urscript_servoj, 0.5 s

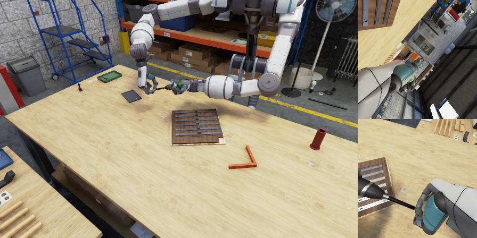R joints 65 74 -64 102 84 -68 45, 567 -419 138, -48 37 -80, 81 -17 -56, 0, tips 24 50 133, 28 65 135, 9 55 84. L joints 60 4 -91 87 -74 -79 -95, 630 -251 295, 43 -25 86, -90 -6 43, 0, tips 85 -117 98, 32 -63 104, 7 -55 95. Torso joints 520. Base. Camera 1591 313 844, -70 -39 -60, -47 88 -3
servoj([1.1327, 1.2916, -1.1093, 1.7777, 1.4691, -1.1891, 0.7831]) # right
rq_move(255) # right
set_thumb([0.024, 0.050, 0.133]) # right
set_index([0.028, 0.065, 0.135]) # right
set_middle([0.009, 0.055, 0.084]) # right
servoj([1.0530, 0.0730, -1.5857, 1.5146, -1.2924, -1.3793, -1.6511]) # left
rq_move(255) # left
set_thumb([0.085, -0.117, 0.098]) # left
set_index([0.032, -0.063, 0.104]) # left
set_middle([0.007, -0.055, 0.095]) # left
set_torso([0.520])
set_base([0.000, 0.000, 0.0000])

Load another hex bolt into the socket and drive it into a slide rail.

servoj([1.1426, 1.2707, -1.1089, 1.7507, 1.4929, -1.2325, 0.7578]) # right
set_thumb([0.025, 0.053, 0.131]) # right
set_index([0.028, 0.063, 0.135]) # right
servoj([1.0525, 0.0728, -1.5840, 1.5172, -1.2897, -1.3790, -1.6520]) # left
set_thumb([0.083, -0.118, 0.099]) # left
set_index([0.032, -0.062, 0.101]) # left
set_middle([0.007, -0.056, 0.091]) # left
set_base([0.000, 0.000, -0.0001])
